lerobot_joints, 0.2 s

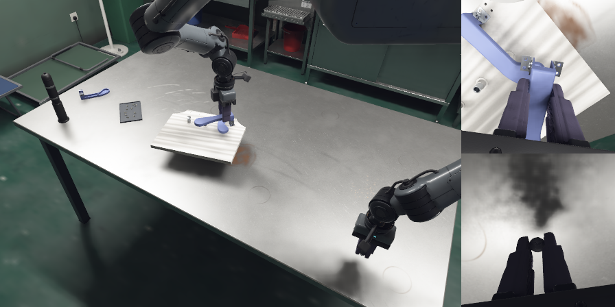R joints -33 17 -66 72 31 -39 74, -99 -86 51, 0 0 -100, 51 86 0, 16. L joints 26 44 -59 81 -60 -36 -147, 379 299 181, 0 0 -100, -95 -32 0, 23. Torso joints 732. Base. Camera -600 320 900, 73 -3 -68, -4 -100 1
{"right_j1.pos": -32.7, "right_j2.pos": 16.6, "right_j3.pos": -65.9, "right_j4.pos": 72.5, "right_j5.pos": 30.7, "right_j6.pos": -39.4, "right_j7.pos": 74.3, "right_grip.pos": 16, "left_j1.pos": 25.9, "left_j2.pos": 44.1, "left_j3.pos": -58.9, "left_j4.pos": 81.5, "left_j5.pos": -59.9, "left_j6.pos": -36.5, "left_j7.pos": -146.7, "left_grip.pos": 24, "t1.pos": 731.8, "forward.pos": 0.0, "left.pos": 0.0, "turn_left.pos": 0.0}

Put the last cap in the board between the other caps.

{"right_j1.pos": -35.1, "right_j2.pos": 20.6, "right_j3.pos": -68.5, "right_j4.pos": 83.2, "right_j5.pos": 37.2, "right_j6.pos": -44.5, "right_j7.pos": 69.8, "right_grip.pos": 0, "left_j1.pos": 25.9, "left_j2.pos": 44.0, "left_j3.pos": -58.9, "left_j4.pos": 81.4, "left_j5.pos": -60.0, "left_j6.pos": -36.6, "left_j7.pos": -146.6, "left_grip.pos": 0, "t1.pos": 732.3, "forward.pos": 0.0, "left.pos": 0.0, "turn_left.pos": 0.0}
